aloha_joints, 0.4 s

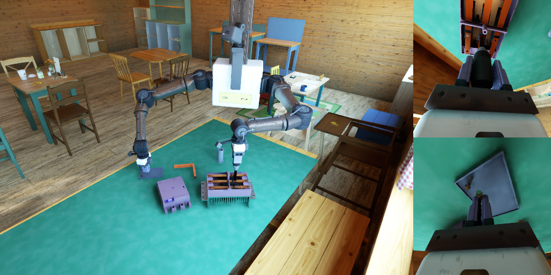R joints 59 66 -95 82 84 -54 -70, 455 -494 46, 0 5 -100, -100 3 0, 4. L joints 85 23 -90 90 85 -88 -9, 549 61 284, 0 -1 -100, -97 -23 0, 37. Torso joints 405. Base. Camera 1560 101 1024, -84 -16 -53, -19 98 0
[1.475, 0.398, -1.564, 1.574, 1.487, -1.537, -0.164, 0.39, 1.028, 1.149, -1.654, 1.431, 1.463, -0.951, -1.230, 0.04, 0.405, 0.000, 0.000, 0.000]

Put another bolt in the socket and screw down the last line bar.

[1.469, 0.401, -1.568, 1.579, 1.480, -1.529, -0.162, 0.00, 1.071, 1.180, -1.659, 1.479, 1.467, -0.989, -1.217, 0.00, 0.405, 0.000, 0.000, 0.000]
